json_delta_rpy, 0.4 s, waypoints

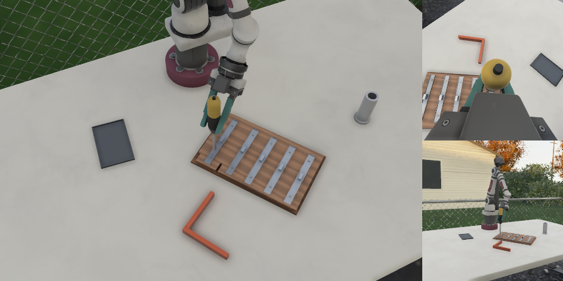R 345 -90 165, 35 -50 -79, -83 -56 0, 32. Camera 942 -368 1071, -51 23 -83, 42 91 0

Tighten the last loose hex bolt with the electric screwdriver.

{"arm": {"position": {"x": 9.8, "y": -15.4, "z": -1.9}, "rotation": {"roll": -0.7, "pitch": -0.2, "yaw": 1.0}, "grip": 0.00}}
